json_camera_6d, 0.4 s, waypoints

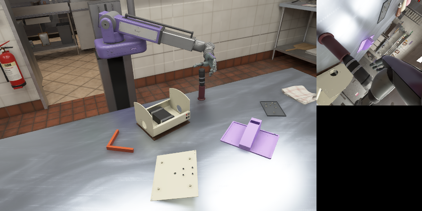R 261 -207 1266, -72 49 -49, 69 50 -52, 93, tips 15 -10 122, 21 103 119, 4 105 123, -13 105 119, -28 101 98. Base. Camera 711, -6 -84 -53
{"arm": {"position": [0.261, -0.207, 1.266], "rotation": [0.010, 0.714, 0.700, 0.689, 0.502, -0.522], "gripper": 0.093, "thumb": [0.015, -0.010, 0.122], "index": [0.021, 0.103, 0.119], "middle": [0.004, 0.105, 0.123], "ring": [-0.013, 0.105, 0.119], "little": [-0.028, 0.101, 0.098]}, "base": [0.000, 0.000, 0.000]}

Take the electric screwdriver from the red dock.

{"arm": {"position": [0.222, -0.156, 1.257], "rotation": [0.011, 0.713, 0.701, 0.689, 0.502, -0.522], "gripper": 0.093, "thumb": [0.015, -0.010, 0.122], "index": [0.021, 0.103, 0.119], "middle": [0.004, 0.105, 0.123], "ring": [-0.013, 0.105, 0.120], "little": [-0.028, 0.102, 0.098]}, "base": [0.000, 0.000, 0.000]}
